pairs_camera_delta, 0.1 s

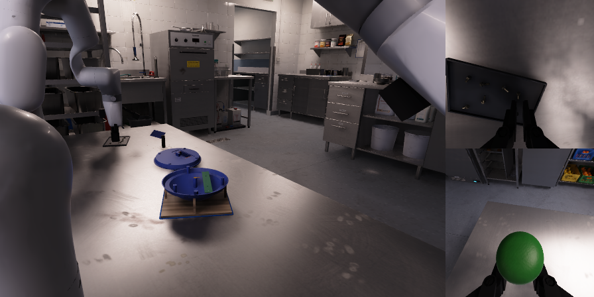R 253 10 213, 49 83 -27, -71 20 -67, 33. L -466 -56 1170, -4 96 29, 45 27 -85, 9. Camera 343, 1 -95 -30

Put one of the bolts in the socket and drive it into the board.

R: position x=+0 y=-1 z=+0 rotation rx=+0.0 ry=+0.1 rz=+0.0 grip=-33 | L: position x=-1 y=+4 z=+3 rotation rx=+0.0 ry=+0.5 rz=+0.2 grip=+1
